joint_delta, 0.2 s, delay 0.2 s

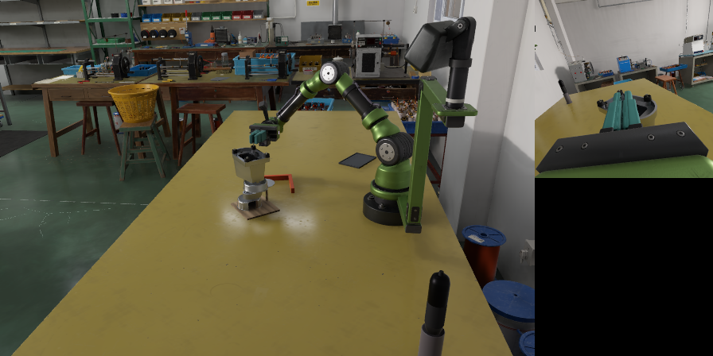R joints 41 45 11 91 24 130 -4, 434 -44 227, 17 98 7, 98 -17 0, 6. Camera 173 1244 648, 16 -91 -39, -99 -16 -4

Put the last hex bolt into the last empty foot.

R510502504496488507497494
